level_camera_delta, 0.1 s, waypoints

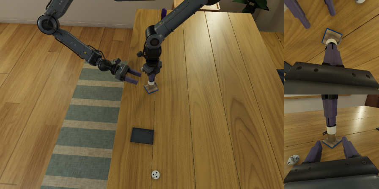R -29 859 729, 93 20 -32, -29 -14 -95, 60. L 53 826 701, 1 100 1, 78 -1 62, 2. Base. Camera 918, 0 81 58, 100 0 0

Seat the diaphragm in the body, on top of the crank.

R499500500500500500500 L499505500500481501503 B500500499
